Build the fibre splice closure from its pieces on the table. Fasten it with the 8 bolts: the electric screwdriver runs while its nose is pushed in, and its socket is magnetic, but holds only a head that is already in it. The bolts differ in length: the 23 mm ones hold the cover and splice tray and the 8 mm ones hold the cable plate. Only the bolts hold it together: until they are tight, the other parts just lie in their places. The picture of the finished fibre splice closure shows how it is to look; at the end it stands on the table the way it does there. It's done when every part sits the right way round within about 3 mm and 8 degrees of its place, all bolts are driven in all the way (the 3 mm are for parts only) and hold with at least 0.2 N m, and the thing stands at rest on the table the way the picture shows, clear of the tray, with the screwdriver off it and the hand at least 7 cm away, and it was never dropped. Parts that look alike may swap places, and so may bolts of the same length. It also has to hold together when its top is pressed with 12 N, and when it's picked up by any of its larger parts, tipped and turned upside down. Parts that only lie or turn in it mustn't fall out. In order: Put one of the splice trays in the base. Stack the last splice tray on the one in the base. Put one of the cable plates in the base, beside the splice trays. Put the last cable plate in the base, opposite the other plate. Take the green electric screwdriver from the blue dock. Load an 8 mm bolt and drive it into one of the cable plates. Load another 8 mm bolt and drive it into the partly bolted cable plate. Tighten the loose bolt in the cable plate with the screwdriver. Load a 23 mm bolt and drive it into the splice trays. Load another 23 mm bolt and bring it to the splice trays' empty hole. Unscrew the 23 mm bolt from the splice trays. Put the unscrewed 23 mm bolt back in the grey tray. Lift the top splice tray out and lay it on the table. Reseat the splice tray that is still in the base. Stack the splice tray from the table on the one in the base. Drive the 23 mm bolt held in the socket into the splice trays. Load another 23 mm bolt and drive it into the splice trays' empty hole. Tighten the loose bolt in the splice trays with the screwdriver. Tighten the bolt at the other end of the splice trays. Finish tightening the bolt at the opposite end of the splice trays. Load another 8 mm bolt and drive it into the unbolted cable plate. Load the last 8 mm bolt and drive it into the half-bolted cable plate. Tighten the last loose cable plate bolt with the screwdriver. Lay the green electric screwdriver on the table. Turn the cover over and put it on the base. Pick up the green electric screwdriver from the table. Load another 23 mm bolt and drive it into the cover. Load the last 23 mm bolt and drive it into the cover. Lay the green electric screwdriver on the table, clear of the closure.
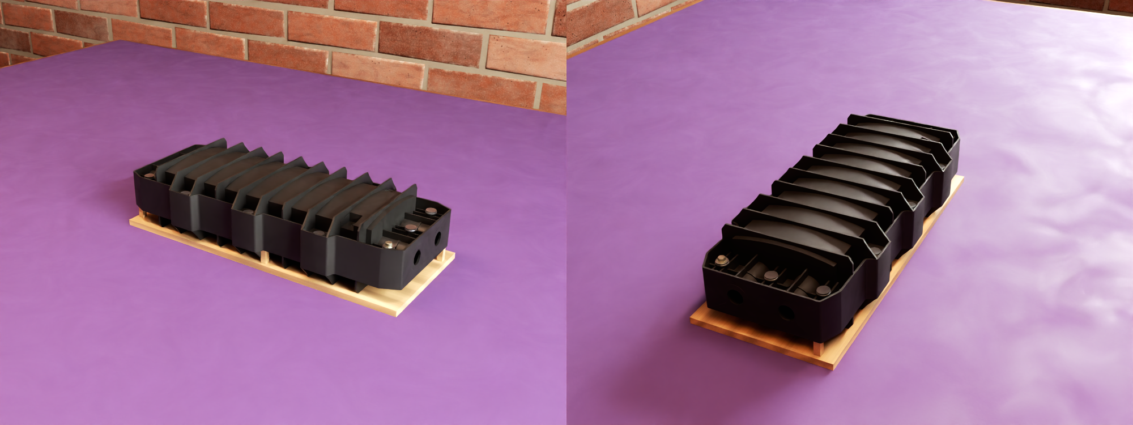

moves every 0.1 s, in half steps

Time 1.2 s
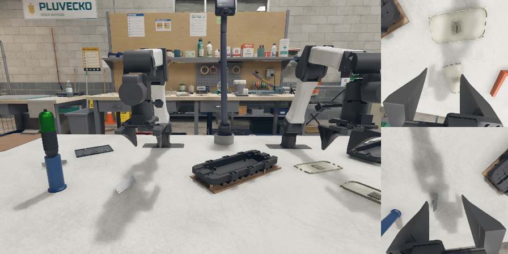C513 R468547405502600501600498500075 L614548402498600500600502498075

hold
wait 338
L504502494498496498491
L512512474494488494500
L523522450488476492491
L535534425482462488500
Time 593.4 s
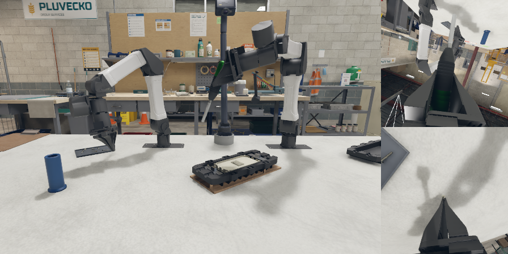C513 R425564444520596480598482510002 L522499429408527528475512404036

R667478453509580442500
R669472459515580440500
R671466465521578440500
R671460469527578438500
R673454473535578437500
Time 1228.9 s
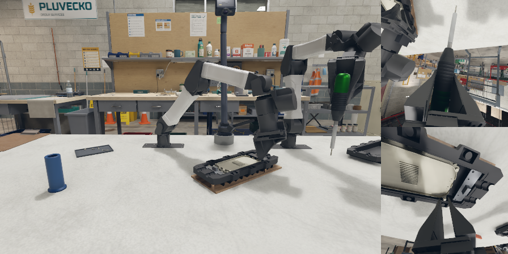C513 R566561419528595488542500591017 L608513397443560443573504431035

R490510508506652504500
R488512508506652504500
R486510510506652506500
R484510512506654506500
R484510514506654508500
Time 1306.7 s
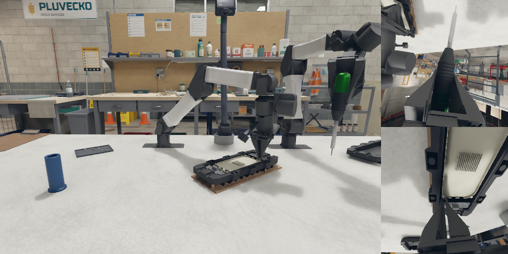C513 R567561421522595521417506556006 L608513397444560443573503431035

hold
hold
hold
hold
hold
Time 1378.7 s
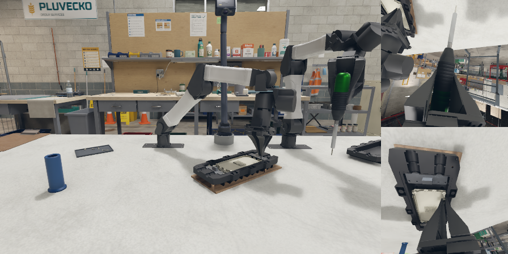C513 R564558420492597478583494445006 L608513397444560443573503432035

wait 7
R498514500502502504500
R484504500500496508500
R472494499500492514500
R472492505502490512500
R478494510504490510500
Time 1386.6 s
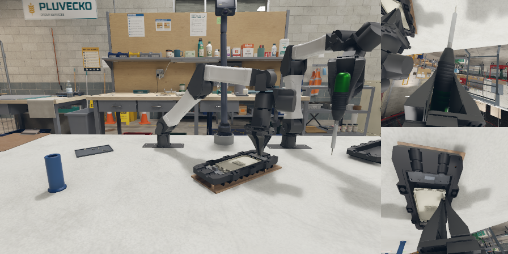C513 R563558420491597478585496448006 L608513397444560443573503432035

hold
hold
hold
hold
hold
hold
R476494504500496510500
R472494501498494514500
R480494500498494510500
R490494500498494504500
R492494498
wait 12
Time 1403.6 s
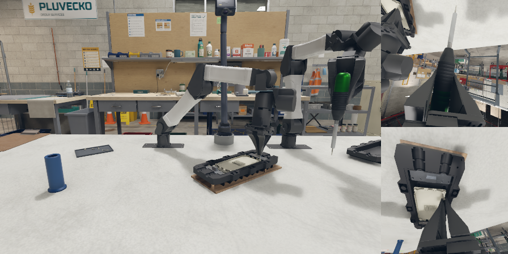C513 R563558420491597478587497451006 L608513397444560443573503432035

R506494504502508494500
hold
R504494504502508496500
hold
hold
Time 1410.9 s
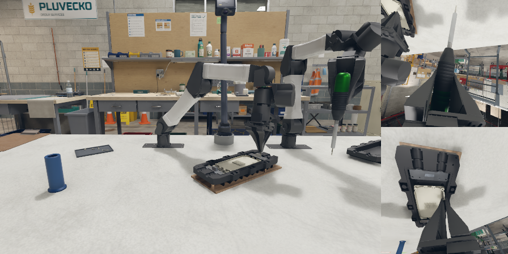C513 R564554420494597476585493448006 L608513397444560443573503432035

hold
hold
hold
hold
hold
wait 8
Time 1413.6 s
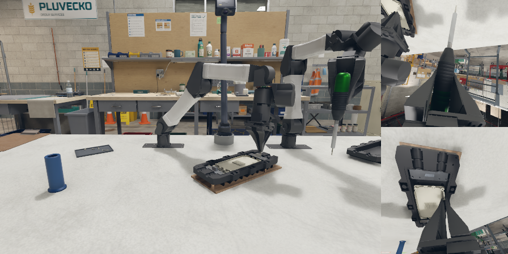C513 R564554420494597476585492448006 L608513397444560443573503432035

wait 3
R500464500
R496454504498500492500
R490442500498498492500
R484430492498496490500
R474426476496496488500
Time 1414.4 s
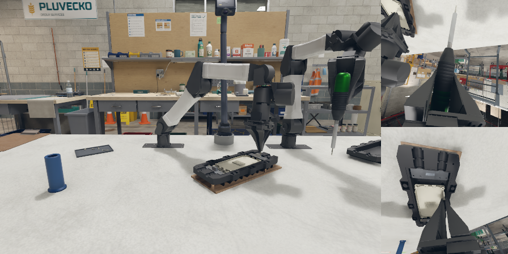C513 R563553420494597476585492448006 L608513397444560443573503432035

R463430451494496484500
R443438429492496484500
R422448415
R406462408492496488500
R396474408494496490500
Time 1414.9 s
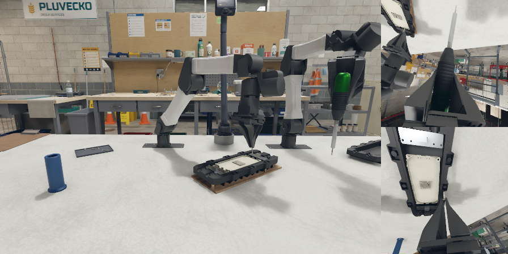C513 R550547406497597475583488446006 L608513397444560443573503432035

R390478412494496492500
R388476416492496492500
R383474424
R381470434490494492500
R379470442490494492500
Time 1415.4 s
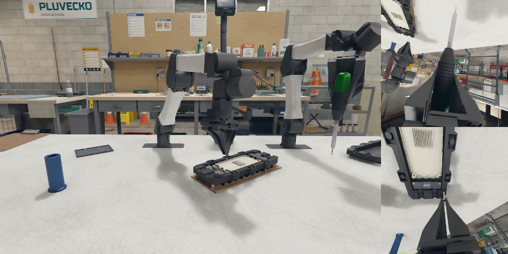C513 R526547392496597475581488442006 L608513397444560443573503432035

R379470446488496492500
R377474454
R375476460488496494500
R373476468486496496500
R368476472
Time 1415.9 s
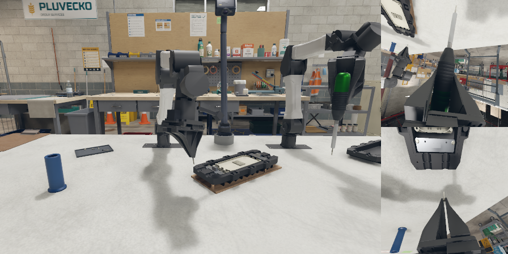C513 R501547385496596474578487439006 L608513397444560443573503432035

R366476478484494498500
R362476482484494498500
R362480490484494500500
R364482498484494502500
R368484504484494502500
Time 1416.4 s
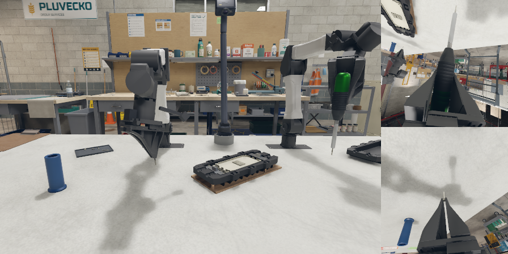C513 R473546384493596471576486437006 L608513397444560443573503432035

R368484512484494504500
R368482518482496504500
R368482526482496506500
R369484532482496508500
R369486538484494508500
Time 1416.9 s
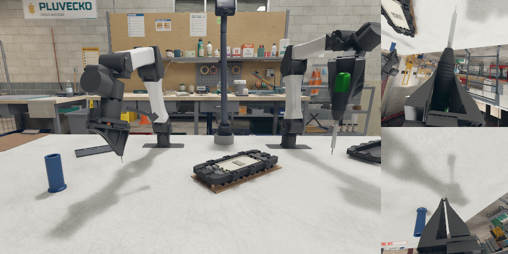C513 R447547390490594468574486434006 L608513397444560443573503432035

R371490544484494510500
R373490548484494512500
R377492556486494514500
R379490562486494514500
R381490566486494516500
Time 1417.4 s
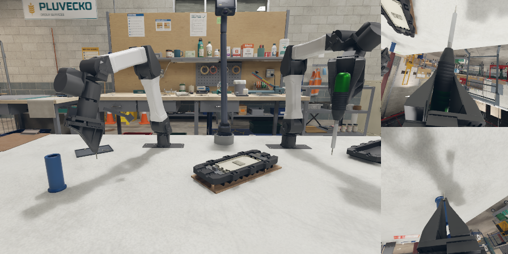C513 R423548402484593467572488431006 L608513397444560443573503432035

R383492574486496516500
R389492580488496518500
R392492586488496520500
R400490592490496522500
R404488596490494524500
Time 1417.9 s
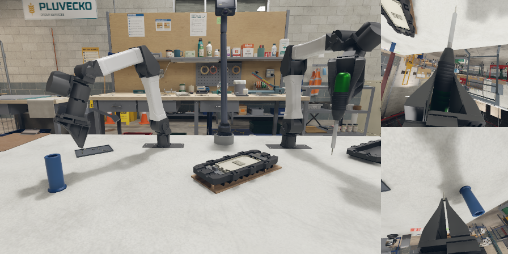C513 R403550420475591466569492428006 L608513397444560443573503432035

R412488602492494524500
R416488608494496524500
R424492615496496526500
R430494619496496526500
R438498619498498526500
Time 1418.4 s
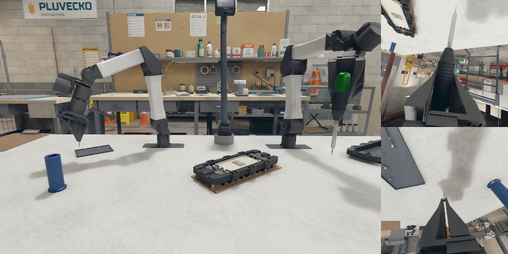C513 R389551443465588468566498425006 L608513397444560443573503432035

R444500617498498526500
R452506603500500526500
R460514585500502524500
R471530557500500518500
R481550532498500508500
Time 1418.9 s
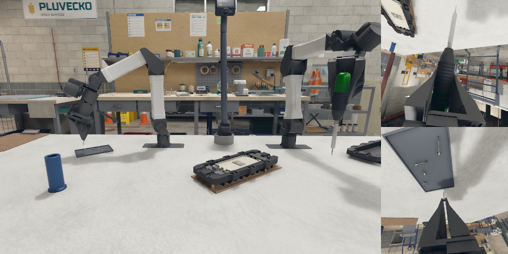C513 R383555463457586472561505421006 L608513397444560443573503432035

R492556514498498502500
R500552504498498498500
R502546500498496496500
hold
R500524500
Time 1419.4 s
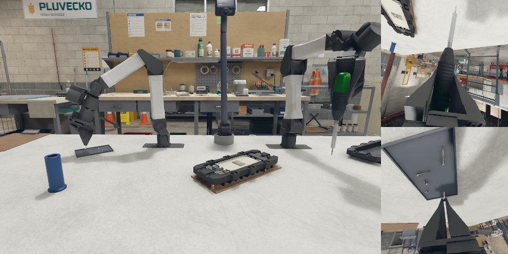C513 R384561464458586472561504421006 L608513397444560443573503432035

hold
hold
R500516500500498498500
hold
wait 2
R500516502
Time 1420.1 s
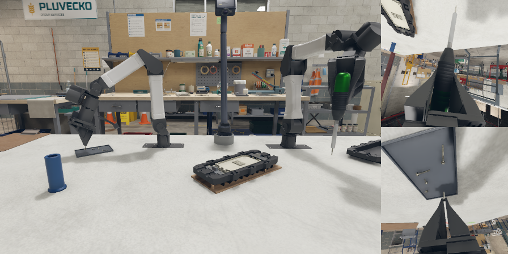C513 R384561464458586472561504421006 L608513397444560443573503432035

hold
hold
hold
hold
hold
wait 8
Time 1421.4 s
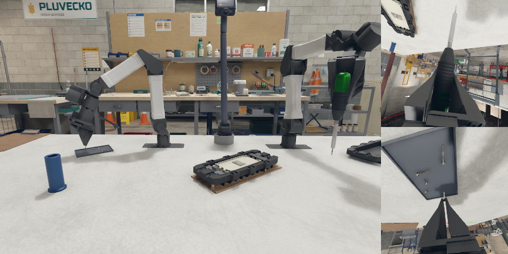C513 R384561464458586472561504421006 L608513397444560443573503432035

hold
hold
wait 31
R500516500
R498520500502498500500
R496524500506498502500
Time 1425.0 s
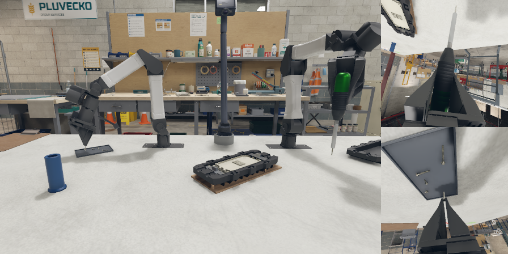C513 R384561464458586472561504421006 L608513397444560443573503432035

R498530500
R500536502506498500500
R502536504
R502534502
R502528502504498498500
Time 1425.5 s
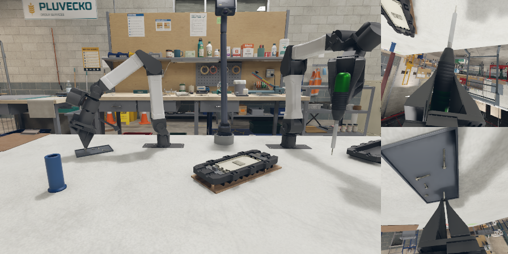C513 R384564464458586473561505421006 L608513397444560443573503432035

R502524502502498498500
hold
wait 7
R502520502502498498509
hold
hold
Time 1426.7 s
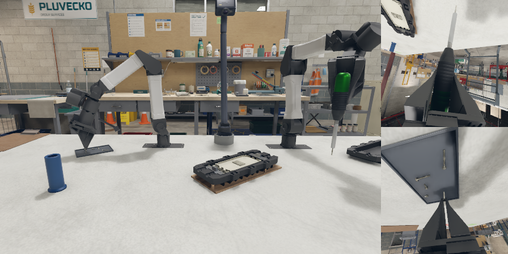C513 R384565464458586473561505421006 L608513397444560443573503432035

hold
hold
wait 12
R506518504504498496500
R512514508510498490500
R518512512514498484500
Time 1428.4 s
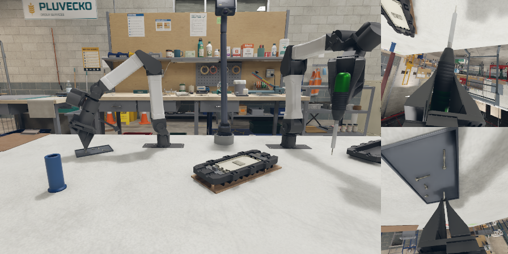C513 R384565464458586473561505421006 L608513397444560443573503432035

R526516516516498480500
R532520519518500474500
R538524519521502470500
R540528521521504466500
R544532521523504462500
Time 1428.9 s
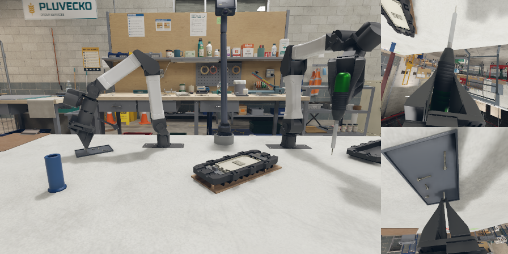C513 R384565464463590477561505421006 L608513397444560443573503432035

R546536523525506458500
R548540523527506456500
R546542519527504456500
R538540515
R534538511
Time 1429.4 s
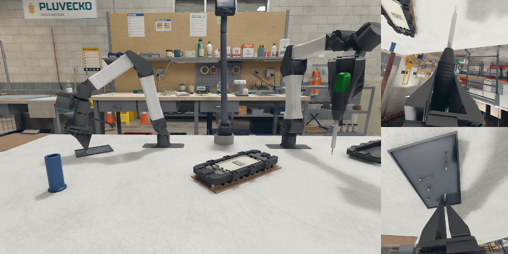C513 R384567465473595485561504421007 L608513397444560443573503432035

R532532511
hold
hold
hold
hold
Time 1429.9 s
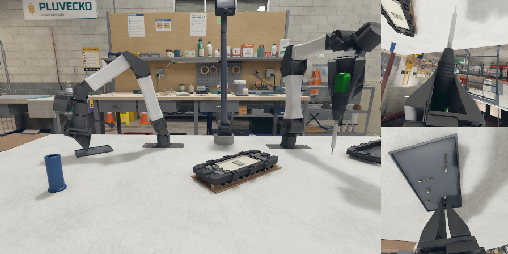C513 R385568465477596487561504421006 L608513397444560443573503432035

hold
hold
hold
hold
hold
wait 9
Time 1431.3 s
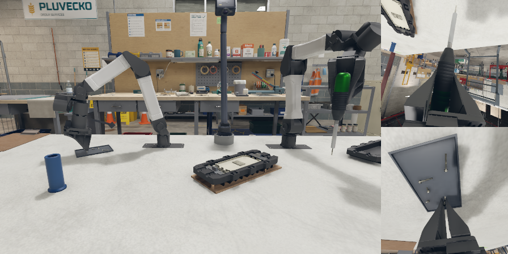C513 R385568465477596487561504421006 L608513397444560443573503432035

hold
hold
hold
hold
hold
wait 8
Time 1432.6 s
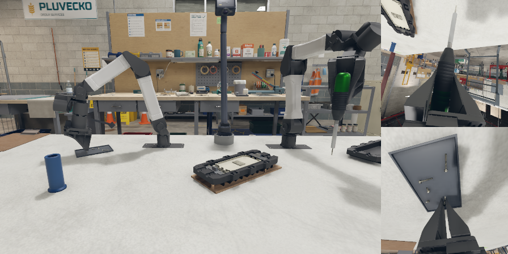C513 R385568465477596487561504421006 L608513397444560443573503432035

hold
hold
hold
hold
hold
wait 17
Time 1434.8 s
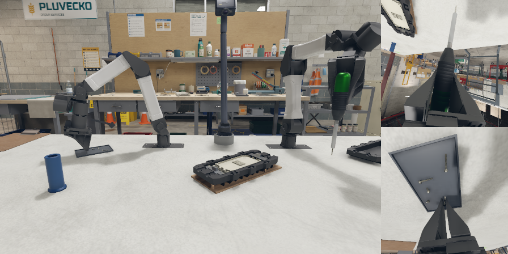C513 R385568465477597487561504421006 L608513397444560443573503432035

hold
R522518508506502486500
R514512504504502490500
R508504502502502494500
R500498500500502500500
R498496500500502502500
R498496500
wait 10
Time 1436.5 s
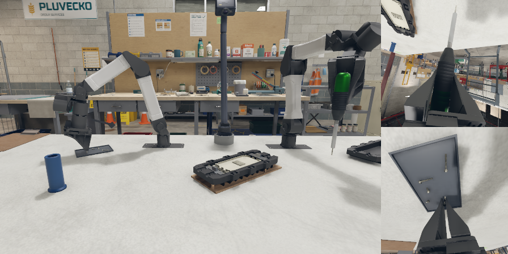C513 R385568465477596487561504421006 L608513397444560443573503432035

hold
hold
hold
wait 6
R498496500
R486492496494500510500
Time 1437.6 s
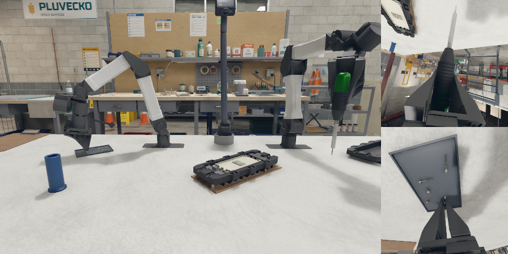C513 R385568465477596487561504421006 L608513397444560443573503432035

R474484490486498522500
R468480487479496532500
R468478485475496540500
R470476487473494544500
R474476490475494544500
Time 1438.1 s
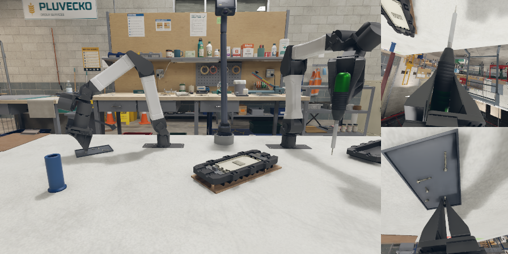C513 R384568464469593481561504421006 L608513397444560443573503432035

R478476494475494542500
R484478496477496540500
R494482500
R502488504
R502490504492498516500
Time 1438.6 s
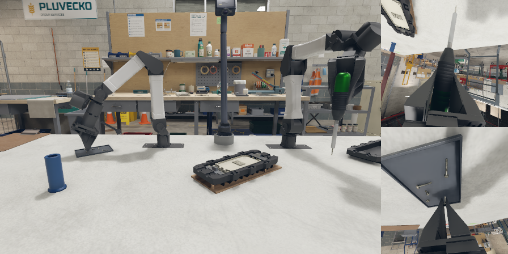C513 R385567465454584472560506420006 L608513397444560443573503432035

R498490502
hold
hold
hold
hold
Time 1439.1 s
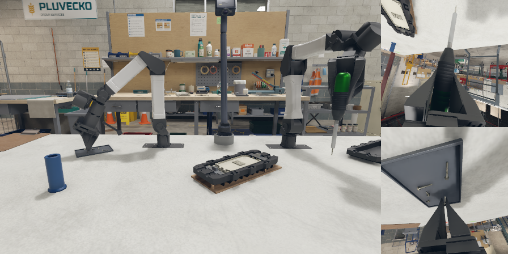C513 R385567466452583471560506420006 L608513397444560443573503432035

hold
hold
R496490498496496508514
R496490498496496508505
hold
hold
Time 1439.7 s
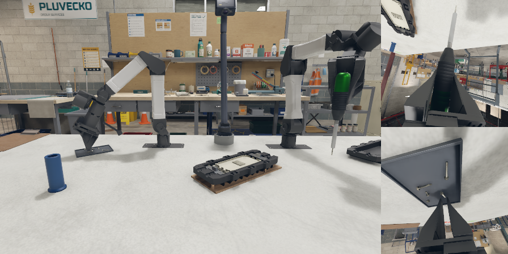C513 R385567465452583470560506420011 L608513397444560443573503432035

hold
hold
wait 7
R500490502498500504500
R514486506502504496500
R530484511510506482500
